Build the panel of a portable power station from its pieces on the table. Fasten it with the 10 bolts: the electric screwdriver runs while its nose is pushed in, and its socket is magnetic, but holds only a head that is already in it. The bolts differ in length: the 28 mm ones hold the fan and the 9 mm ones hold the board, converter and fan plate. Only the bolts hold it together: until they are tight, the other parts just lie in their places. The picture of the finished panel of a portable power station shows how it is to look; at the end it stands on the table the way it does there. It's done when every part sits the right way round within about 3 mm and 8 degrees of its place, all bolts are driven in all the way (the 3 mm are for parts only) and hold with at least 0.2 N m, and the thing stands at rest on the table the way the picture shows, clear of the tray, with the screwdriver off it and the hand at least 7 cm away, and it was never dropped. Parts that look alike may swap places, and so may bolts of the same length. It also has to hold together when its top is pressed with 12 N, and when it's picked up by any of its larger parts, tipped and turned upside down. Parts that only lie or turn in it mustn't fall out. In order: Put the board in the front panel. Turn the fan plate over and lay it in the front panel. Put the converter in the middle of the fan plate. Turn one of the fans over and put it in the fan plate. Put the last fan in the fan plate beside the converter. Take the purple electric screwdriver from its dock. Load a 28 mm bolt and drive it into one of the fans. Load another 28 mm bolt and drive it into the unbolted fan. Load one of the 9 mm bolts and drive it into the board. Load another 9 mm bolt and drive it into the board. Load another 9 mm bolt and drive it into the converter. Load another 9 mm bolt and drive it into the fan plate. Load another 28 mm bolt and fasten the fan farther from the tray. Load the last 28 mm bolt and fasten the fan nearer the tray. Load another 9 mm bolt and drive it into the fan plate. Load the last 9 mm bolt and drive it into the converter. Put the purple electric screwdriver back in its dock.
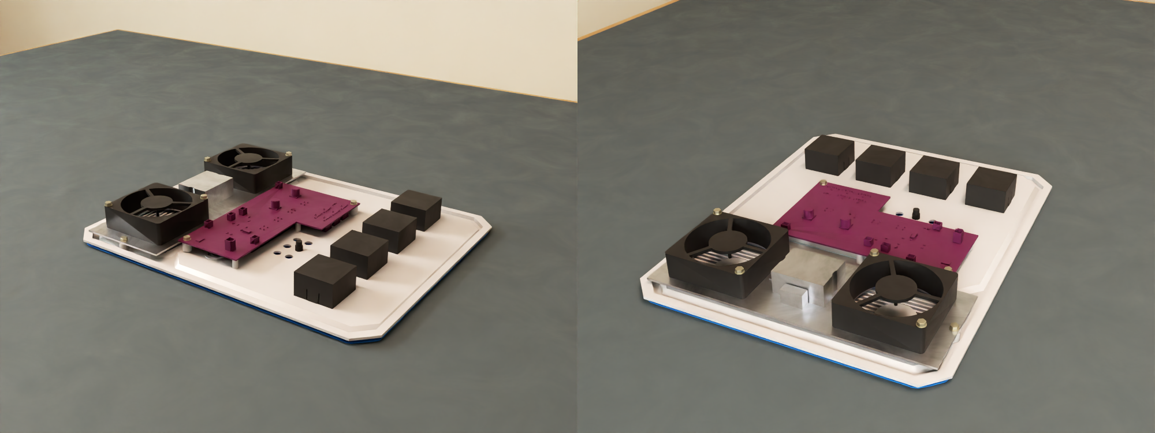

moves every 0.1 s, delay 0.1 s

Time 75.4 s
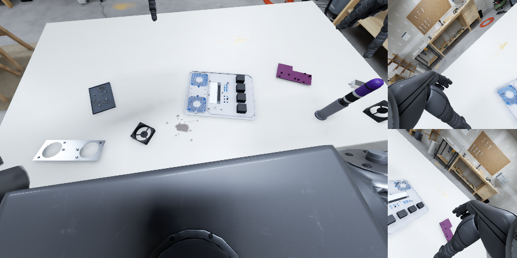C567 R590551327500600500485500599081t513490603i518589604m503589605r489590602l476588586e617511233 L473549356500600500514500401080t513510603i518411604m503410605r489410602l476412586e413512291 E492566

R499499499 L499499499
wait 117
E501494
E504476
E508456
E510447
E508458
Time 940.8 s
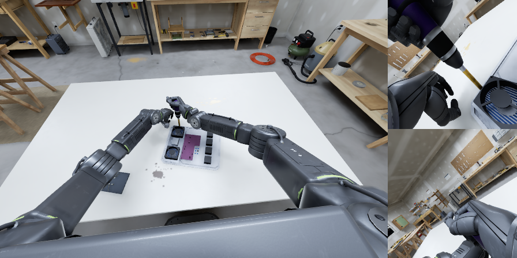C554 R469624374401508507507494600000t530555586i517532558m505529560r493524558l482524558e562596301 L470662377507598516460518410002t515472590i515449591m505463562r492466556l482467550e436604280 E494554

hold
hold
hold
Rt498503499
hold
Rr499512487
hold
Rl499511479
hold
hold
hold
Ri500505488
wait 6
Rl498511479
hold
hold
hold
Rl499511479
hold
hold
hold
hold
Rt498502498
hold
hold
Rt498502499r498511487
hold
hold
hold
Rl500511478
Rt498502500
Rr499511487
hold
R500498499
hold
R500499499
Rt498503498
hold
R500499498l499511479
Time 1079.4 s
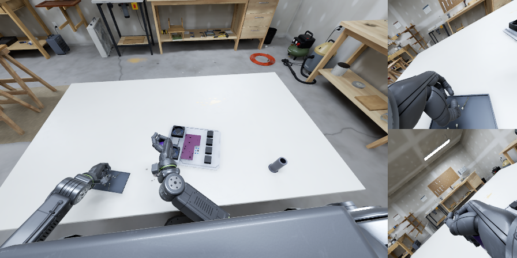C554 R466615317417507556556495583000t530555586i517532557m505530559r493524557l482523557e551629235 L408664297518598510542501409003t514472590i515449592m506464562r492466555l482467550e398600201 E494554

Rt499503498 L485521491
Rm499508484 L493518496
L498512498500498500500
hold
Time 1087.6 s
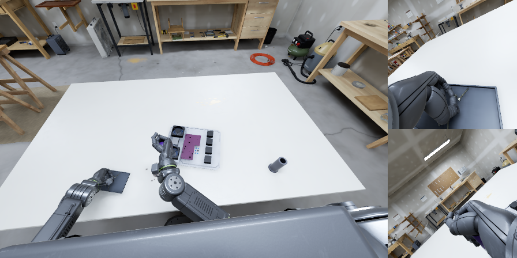C554 R465615317417507556556495583000t530555585i517532557m505530559r493524558l482523557e550629235 L406676297521597513555500416000t515467589i516455590m506463555r491465549l482466545e408609201 E494554

hold
hold
hold
hold
hold
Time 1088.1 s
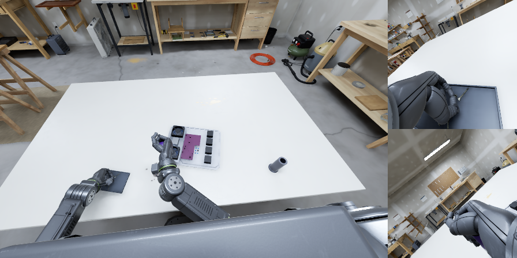C554 R465615317417507556556495583000t530555585i517532557m505530559r493524557l482523557e550629235 L406676297520597513554500416000t515466589i516455590m506463555r491465549l482466545e412612200 E494554

hold
Rr499511485
Rt498502499
hold
hold
hold
hold
hold
Rr498511486
Rt499502499
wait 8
Rr499511486
hold
hold
hold
hold
hold
hold
hold
L501500500
L501499500
L501497500
R500499499 L501495500
R496499493502497498500 L501492499
R491500486505494496500i499506489 L501489499t500498499
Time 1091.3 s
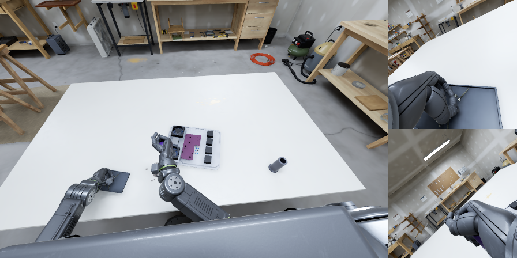C554 R466615317417507556556495583000t530555585i517532557m505530559r493524557l482523557e551629235 L406676297521597513554500416000t515466590i516455591m506463555r491465549l482466545e412611200 E494554

R485501477509490493500 L502485499
R480502470511487492500 L503482499501502501500
R478503465513484490500 L505483499501505502500
R477504462514483490500 L508486500501510503500
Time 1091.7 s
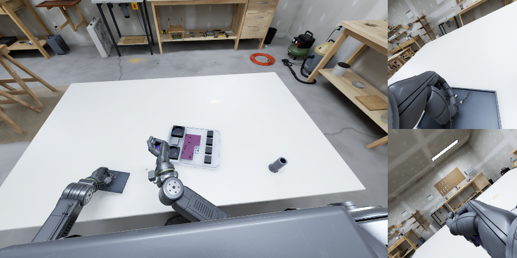C554 R461616312414508550548486586000t530555585i517532557m505530559r493524557l482523557e553630235 L406672297520597513554500416000t515466590i516455591m506463555r491465549l482466545e411610199 E494554

R478506460515482490500 L512490501500514504500
R479508459515482490500 L515493502500518505500
R480511459515482489500e515500514 L518494502499521506500
R482512459515482489500 L520495502499523506500
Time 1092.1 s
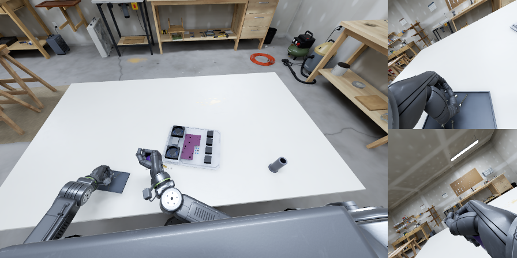C554 R454617300407510535531469590000t530555585i517532557m505530559r493524557l482523557e557630238 L409668298518598511544502410000t515466590i516455591m506463555r491465549l482466545e407607199 E494554

R484514459515482489500 L521494502499525507500
R486515459515482489500 L520495501499525507500
R489517460515482489500 L520494501499526507500
R491518461515482489500 L520495501499525507500
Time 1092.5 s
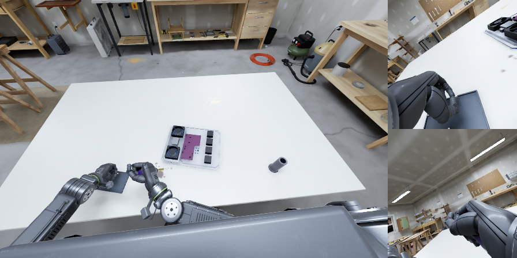C554 R448622287403516520510452587000t530555585i517532557m505530559r493524557l482523557e561630242 L415667298513599506520504402000t515466589i516455591m506463555r491465549l482466545e400602202 E494554

R493519462515482489500 L521494501499525506500
R494519462515482489500 L521495501499525506500
R496520463515482489500 L521495501499526505500
R498522464515482489500 L520496502498526504500
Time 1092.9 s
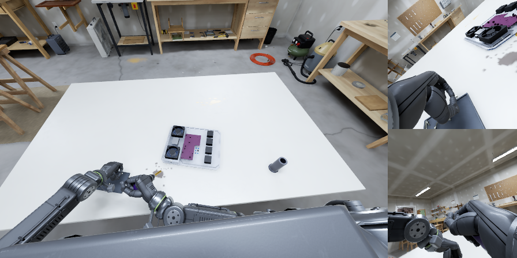C554 R445627274403525505489439578000t530555585i517532557m505530559r493524557l482523557e564629246 L421666299507600502493503400000t515466589i516455591m506463555r491465549l482466545e393597208 E494554

R500523465515482489500 L520497502497526502500
R501524467515482489500 L519499502496526499500
R503524469515482489500 L518501501494525496500
R504524470515481489500 L517503501493524494500
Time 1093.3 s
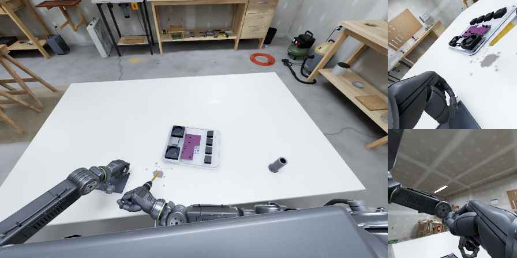C554 R445635263407536493468430564000t530555585i517532557m505530559r493524557l482523557e567628252 L427665300503600498466500406000t515466589i516455591m506463555r491465549l482466545e388592217 E494554

R507524471515481489500 L517503502493524492500
R509525473516482489500 L517503503493524492500
R510526475516482489500 L519503503493524491500
R511526477516482489500 L519503503492524491500
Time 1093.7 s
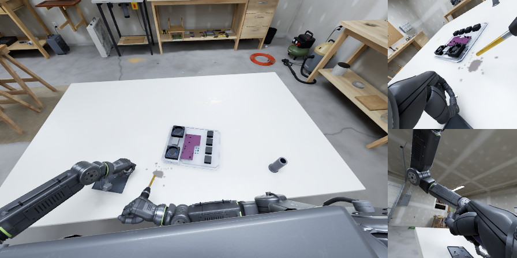C554 R446643254414547482450426545000t530555585i517532557m505530559r493524557l482523557e568626258 L432667300508599489443496418000t515466589i516455591m506463555r491465549l482466545e386590225 E494554

R512526479515482489500 L520503503492524491500
R514526481515482489500 L519503503492524492500
R515526484515482489500 L520503503493524492500
R516526486516482489500i500506489 L519504502493523492500
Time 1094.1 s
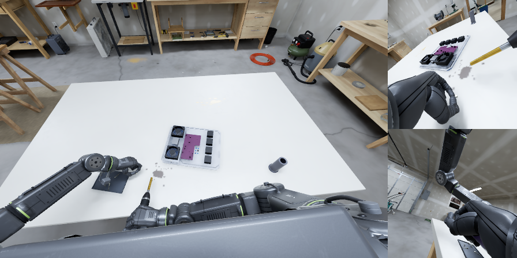C554 R449651247423559476436427523000t530555585i517532557m505530559r493524557l482523557e568624266 L437668300513597478424496435000t515466589i516455591m506463555r491465549l482466545e390595233 E494554

R511529491515483489500 L518506503493522492500
R504533497514485490500 L516509502493520493500
R494533504510489493500 L513513502495516495500
R486530510 L510516501496511497500
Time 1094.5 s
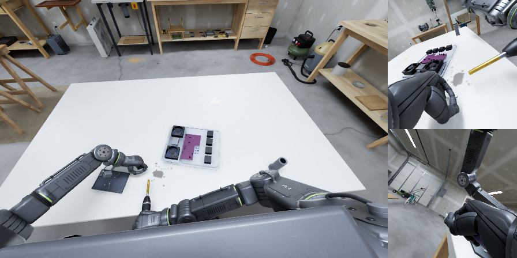C554 R453660243435571473426432500000t530555585i517532557m505530559r493524557l482523557e565620275 L443670301515594468410499456000t515466589i516455591m506463555r491465549l482466545e396602241 E494554

R486523513 L506516500498507498500
R489516513 L504513499
R494510511 L502509499
R497506509 L502507499
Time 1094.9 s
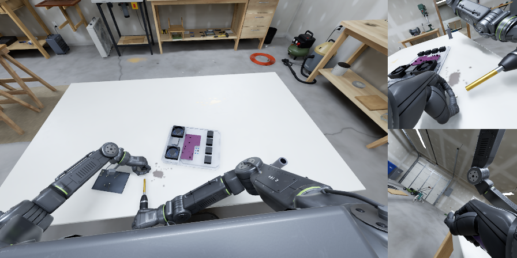C554 R449669246439574472425435493000t530555585i517532557m505530559r493524557l482523557e554616282 L445675301515592463406501465000t515466589i516455591m506463555r491465549l482466545e401605246 E494554

R499503506
hold
R500500501
R501499500502500499500
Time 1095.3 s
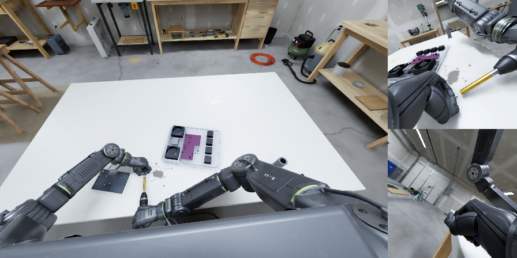C554 R448671248439574473424435492000t530555585i517532557m505530559r493524557l482523557e551614284 L445677301514592463406501465000t515466589i516455591m506463555r491465549l482466545e402606246 E494554

R501499500
hold
hold
hold
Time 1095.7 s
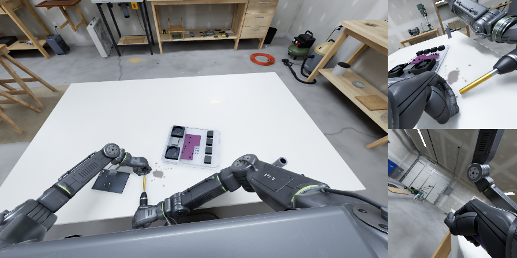C554 R448671249439575473424436492000t530555585i517532557m505530559r493524557l482523557e551614284 L445677301514592463406501465000t515466589i516455591m506463555r491465549l482466545e402606246 E494554

hold
hold
Rr498511487
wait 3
L501500499
L501501499
hold
hold
L501501499
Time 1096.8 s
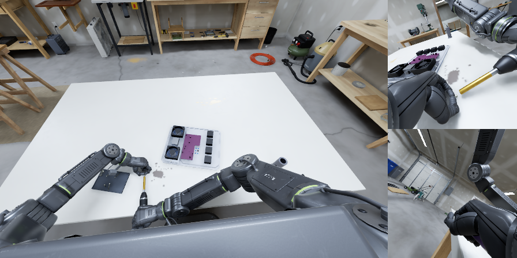C554 R448671249439575473424436492000t530555585i517532557m505530559r492524558l482523557e551614284 L445677301514592463406501465000t515466589i516455590m506463555r491465549l482466545e402606246 E494554

Rr499511486
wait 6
Le504504498
hold
Li500503499
hold
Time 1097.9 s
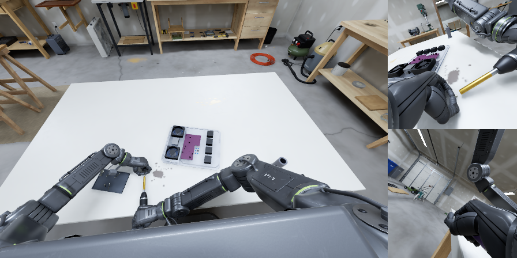C554 R448671249439575473424436492000t530555585i517532557m505530559r493524558l482523557e551614284 L445677301514592463406501465000t515466589i516455590m506463555r491465549l482466545e402607246 E494554

hold
Rr498511486 Lt500498500
hold
hold
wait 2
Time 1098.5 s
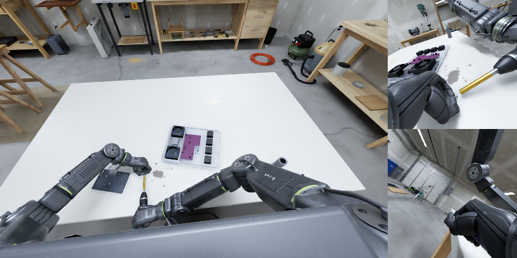C554 R448671249439575473424436492000t530555585i517532557m505530559r493524558l482523557e551614284 L445677301514592463406501465000t515466589i516455591m506463555r491465549l482466545e403607246 E494554

Ri501506489
hold
L501500499
Rt499502499
L501501499
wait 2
Rr499511486 L501500498
Ri500506489
L501501498
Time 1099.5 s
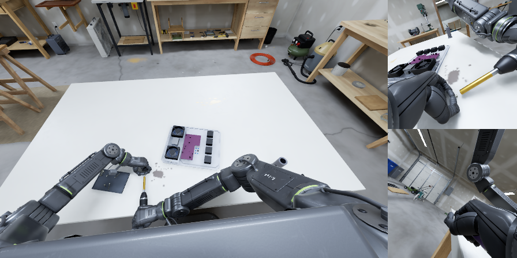C554 R448671249439575473424436492000t530555585i517532557m505530559r493524558l482523557e551614284 L445677301514592463406501465000t515466589i516455591m506463555r491465549l482466545e403607246 E494554

hold
Rm499508484l499511482
L501500499
hold
L501501499
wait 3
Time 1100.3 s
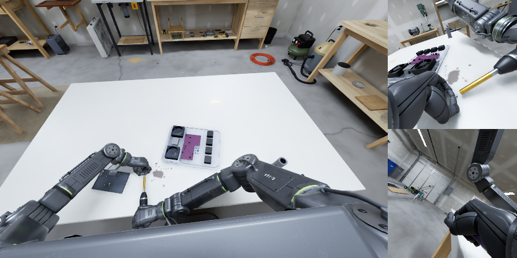C554 R448671249439575473424436492000t530555585i517532557m504530559r493524558l482523557e551614284 L445677301514592463406501465000t515466589i516455591m506463555r491465549l482466545e403607246 E494554

L501500498
hold
Rr498511486
Rm500508484 L501501499
hold
